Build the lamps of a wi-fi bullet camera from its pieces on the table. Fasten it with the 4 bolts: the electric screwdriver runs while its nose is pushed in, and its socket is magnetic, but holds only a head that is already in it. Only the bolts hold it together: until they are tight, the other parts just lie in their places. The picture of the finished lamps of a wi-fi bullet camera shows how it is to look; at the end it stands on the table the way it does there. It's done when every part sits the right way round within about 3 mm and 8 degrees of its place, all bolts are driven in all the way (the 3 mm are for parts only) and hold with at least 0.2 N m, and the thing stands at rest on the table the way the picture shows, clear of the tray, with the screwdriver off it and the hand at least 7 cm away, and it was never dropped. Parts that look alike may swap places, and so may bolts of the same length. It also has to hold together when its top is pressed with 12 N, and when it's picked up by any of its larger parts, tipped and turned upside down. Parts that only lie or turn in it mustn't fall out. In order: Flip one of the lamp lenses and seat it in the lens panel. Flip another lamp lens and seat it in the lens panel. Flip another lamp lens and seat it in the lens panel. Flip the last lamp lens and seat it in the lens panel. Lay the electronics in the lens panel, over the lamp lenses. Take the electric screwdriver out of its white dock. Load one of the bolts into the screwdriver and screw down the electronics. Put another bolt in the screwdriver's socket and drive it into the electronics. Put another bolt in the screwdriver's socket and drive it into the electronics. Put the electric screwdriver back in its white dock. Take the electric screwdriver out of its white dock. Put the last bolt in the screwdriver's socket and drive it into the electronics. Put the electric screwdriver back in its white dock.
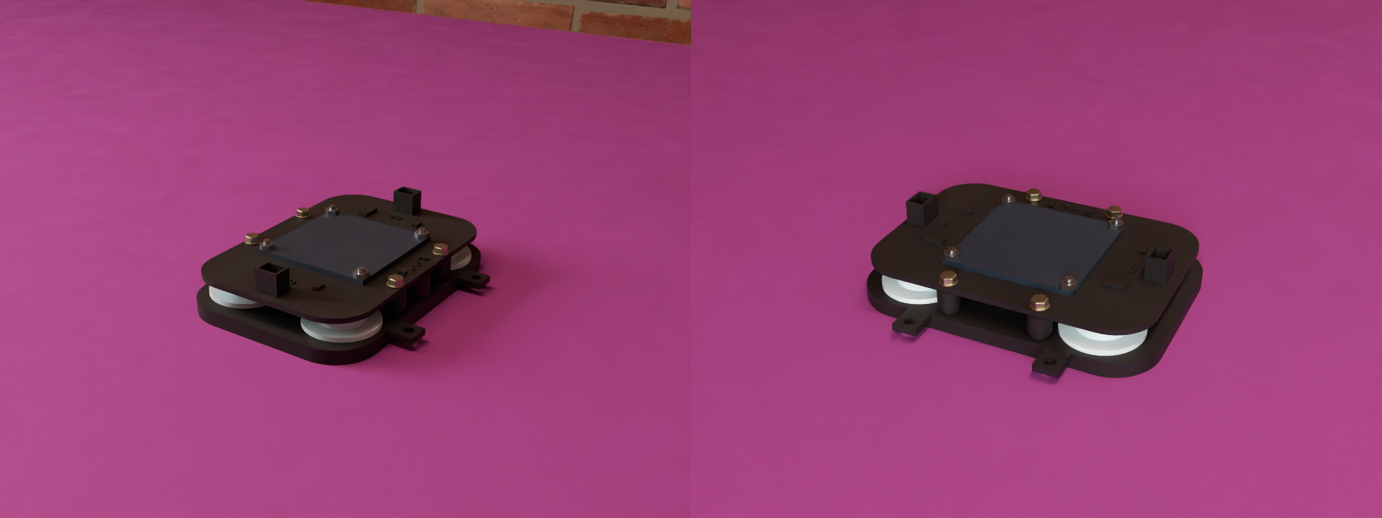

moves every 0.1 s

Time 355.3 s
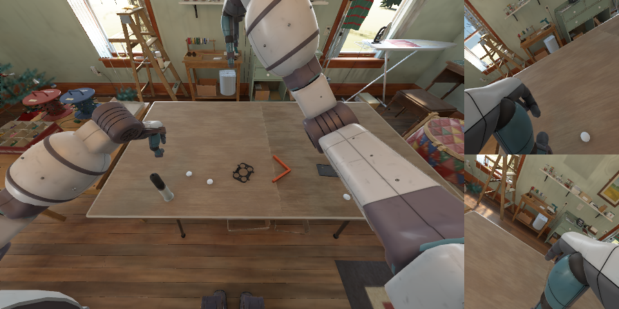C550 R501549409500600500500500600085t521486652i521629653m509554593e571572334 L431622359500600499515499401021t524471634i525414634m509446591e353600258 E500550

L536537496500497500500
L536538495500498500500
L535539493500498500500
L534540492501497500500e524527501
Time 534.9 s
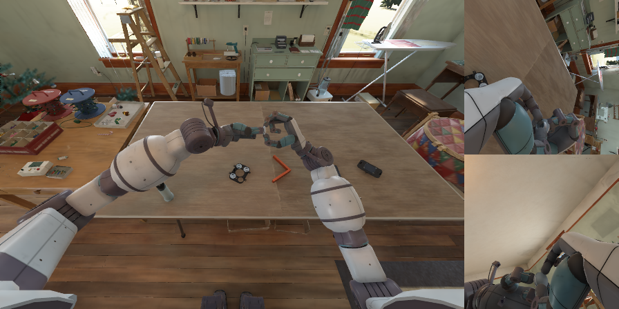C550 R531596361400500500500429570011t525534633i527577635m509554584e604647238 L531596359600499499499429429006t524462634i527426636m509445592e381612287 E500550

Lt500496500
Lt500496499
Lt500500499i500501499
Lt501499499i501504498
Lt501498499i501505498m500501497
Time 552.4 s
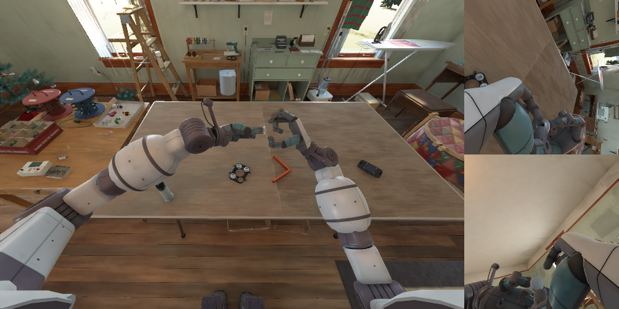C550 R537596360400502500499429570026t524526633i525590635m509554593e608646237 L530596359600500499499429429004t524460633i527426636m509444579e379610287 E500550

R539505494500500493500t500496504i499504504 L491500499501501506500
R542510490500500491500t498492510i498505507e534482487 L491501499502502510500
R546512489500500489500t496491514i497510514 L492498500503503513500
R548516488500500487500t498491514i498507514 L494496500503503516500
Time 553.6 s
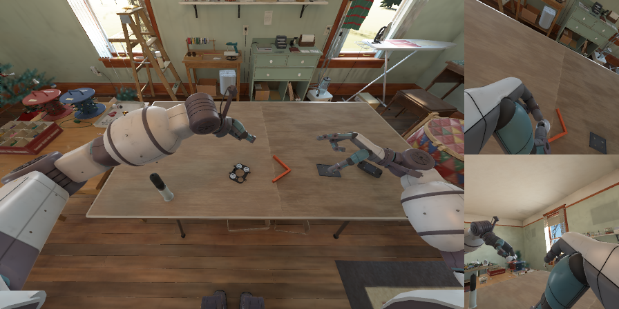C550 R597614346415553503464439571079t522491653i521625654m509554593e647617218 L520608358578563492532450419004t524460633i527426636m509444579e381589305 E500550

R545514486499500486500i500504499e521472488 L496530500503503519500
R546513488500499486500t500498500 L496531499503503519500
R546513494500500486500 L496530499503503518500
R545517502499500486500e515478505 L498532499503503518500
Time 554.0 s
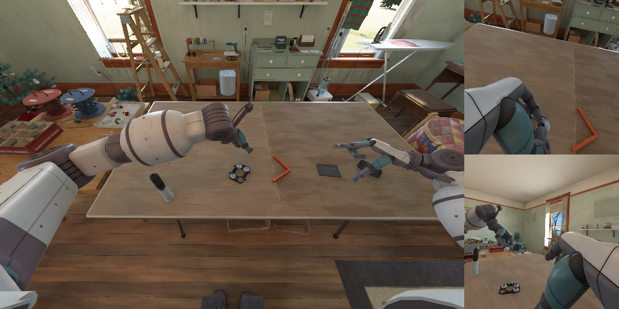C550 R617621342427569503453448572086t521485652i521629653m509554593e654607215 L517622358558581492539464416004t524460633i527426636m509444579e387587311 E500550

R544519512499500486500 L499535499503503519500e521499515
R543518519500500487500 L498540500503503519500
R542519520500500487500 L498545501504503518500e522505510
R540520518500501486500 L497548501504503517500
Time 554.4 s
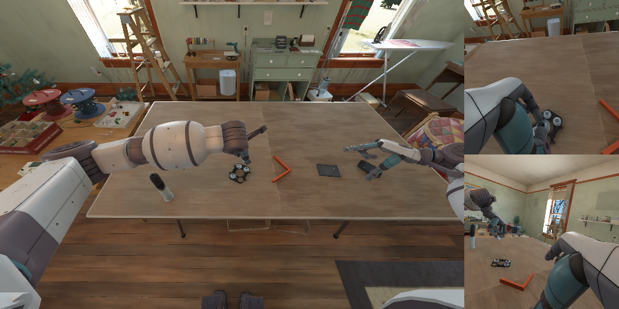C550 R636630348441581502445458572086t521486652i521629653m509554593e658600223 L516640358534594494543479412004t524460633i527426636m509444579e396588315 E500550

R540519517500501486500 L496549501503503517500e524508508
R541521516500501487500 L496551500503503518500
R541520518500501487500 L498547500503503516500e525511506
R539521519500501486500 L499544498503502513500
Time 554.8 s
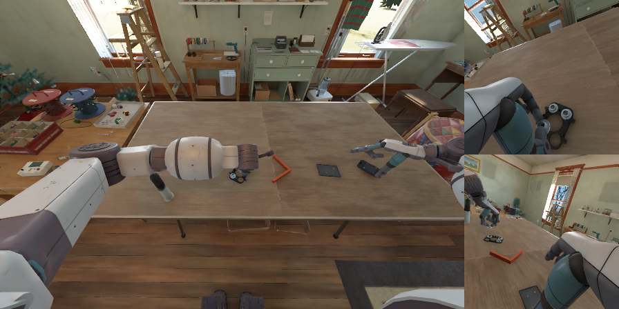C550 R655639355457590503439469573085t521486652i521629653m509554593e660596233 L513661359509600497542494410004t524460633i527426636m509444579e406593318 E500550

R539521519500500486500 L499537498502501509500e517511501
R539522518500500486500 L499532497501501505500
R540521519500501486500 L500522499
R540521521500501486500 L501516499
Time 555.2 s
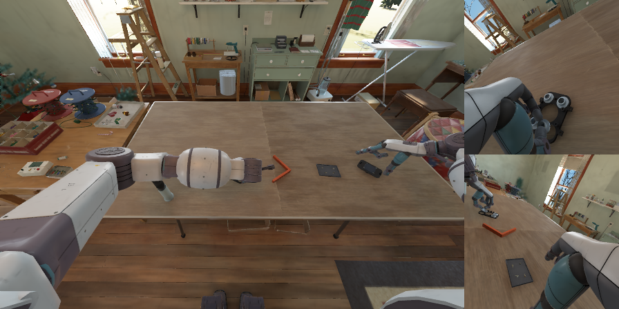C550 R673649363475597502434481573085t522486652i521629653m509554593e659594246 L512675358500600499541499409004t524460633i527426636m509444579e411598318 E500550

R539520522500501486500 L501508500
R539521522500501486500 L501505499
R534523518500501488500
R527524512500500490500
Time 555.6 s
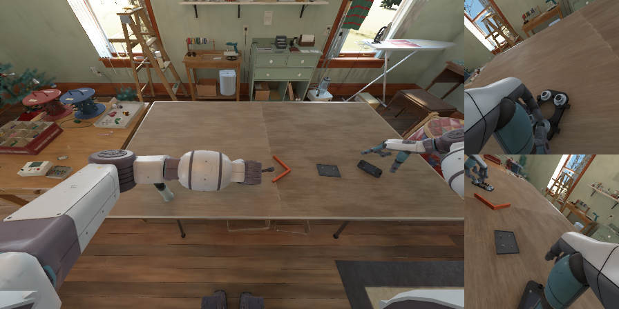C550 R690658371492600502433493574085t522486652i521629653m509554593e654591263 L513677358500600499541499409004t524460633i527426636m509444579e412599317 E500550

R516525507500500493500
R507522504
R502516502 L500500500
R500508501
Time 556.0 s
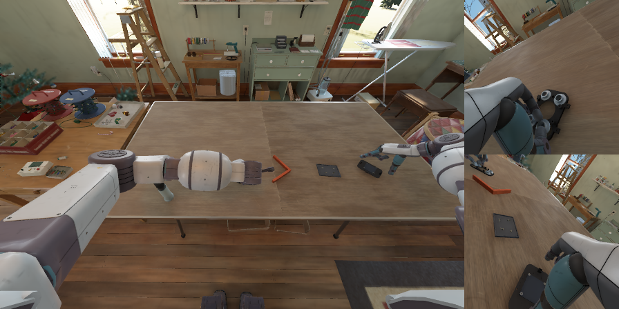C550 R695667373497600502432497574085t522486652i521629653m509554593e650591271 L513677358500600499541499409004t524460633i527426636m509444579e412599317 E500550

R499504501
R499502501500500499500
hold
R500500500
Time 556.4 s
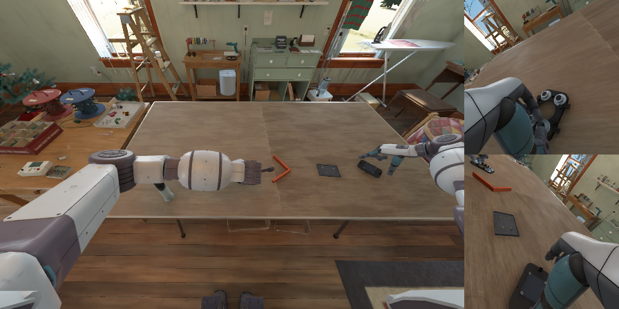C550 R695668373498600502432497574085t522486652i521629653m509554593e650592271 L513677358500600499541499409004t524460633i527426636m509444579e412599317 E500550

hold
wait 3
Li501505498
hold
hold
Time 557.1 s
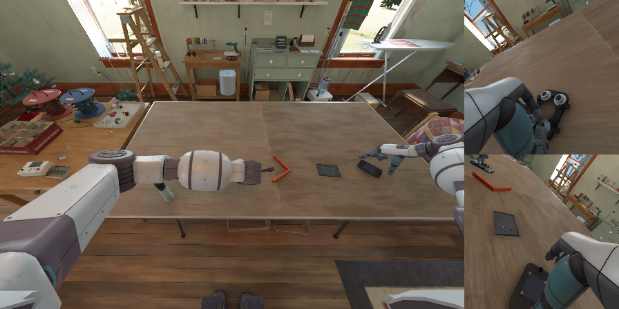C550 R695668373498600502432497574085t522486652i521629653m509554593e650592271 L513677358500600499541499409004t524460633i527426636m509444579e412599317 E500550

hold
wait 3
L499500500500500499500
L499501499500500498500e497498500
L499503499500500498500t501494498
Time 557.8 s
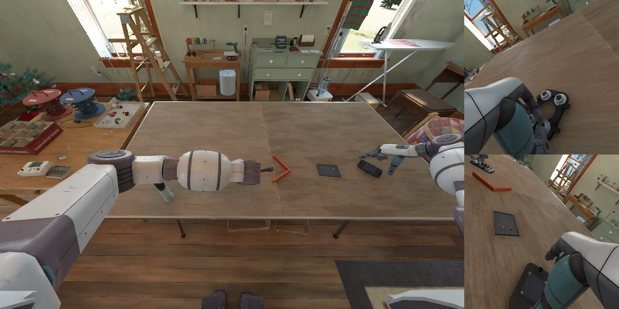C550 R695668373498600502432497574085t522486652i521629653m509554593e650592271 L513677358502600499541499409004t524460633i527426636m509444579e411599317 E500550

L499504500500500498500
L499504500
hold
L500500500
hold
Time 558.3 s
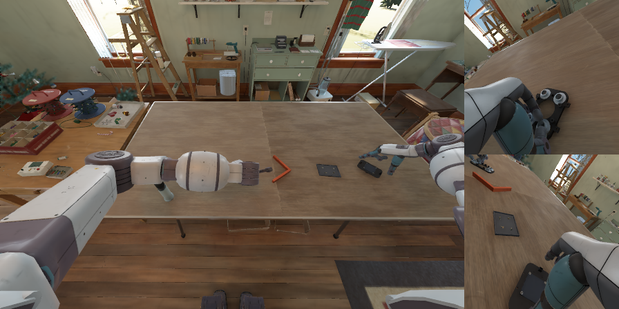C550 R695668373498600502432497574085t522486652i521629653m509554593e650592271 L512679358504600499541498409004t524459633i527426636m509444579e410599316 E500550

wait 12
L500501500
L500503500
L501503500
L501503501
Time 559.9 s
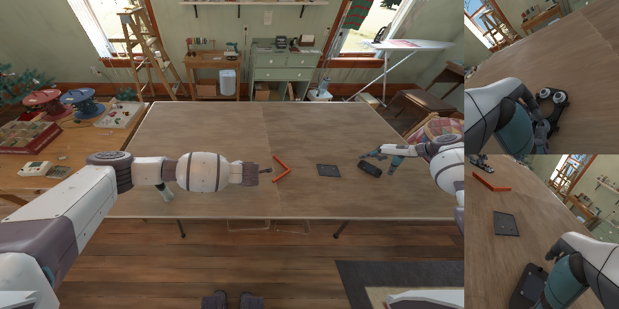C550 R695668373498600502432497574085t522486652i521629653m509554593e650592271 L513680358504600499541498409004t524459633i527426636m509444579e410600316 E500550

hold
L500501500
hold
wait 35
Lt502494497
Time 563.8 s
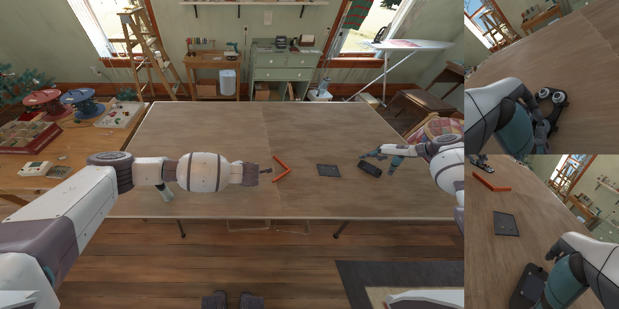C550 R695668373498600502432497574085t522486652i521629653m509554593e650592271 L513680358504600499541498409004t525459633i527426636m509444579e410600316 E500550

hold
hold
hold
R500500500 Lt499496499i501505498
